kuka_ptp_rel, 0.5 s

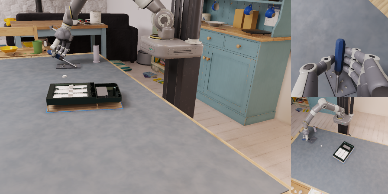R joints 18 44 -29 99 51 38 35, 604 -384 71, 38 -9 -92, -62 -76 -18, 21, tips 0 -24 175, 30 21 177, 0 21 177, -30 20 178. Torso joints 704. Base. Camera 809 1403 490, -40 -84 -37, -91 41 5

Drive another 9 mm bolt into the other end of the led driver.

PTP_REL {A1 -0.54, A2 -2.26, A3 -0.06, A4 4.56, A5 2.98, A6 -3.31, A7 0.23}
GRIP(6.1)
